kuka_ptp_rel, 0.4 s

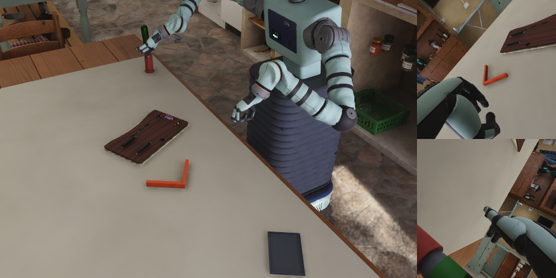R joints 42 93 -54 114 25 -55 32, 539 -486 153, 44 -77 -46, 81 56 -16, 0, tips 54 80 67, 20 67 88, 4 70 93. L joints 28 52 -5 128 81 -116 77, 472 286 162, 0 -1 -100, -100 1 0, 5, tips 15 -27 90, 15 -52 91, 5 -36 62. Torso joints 211. Base. Camera 1175 1309 1003, -39 -70 -59, -88 48 0

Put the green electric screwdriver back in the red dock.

END
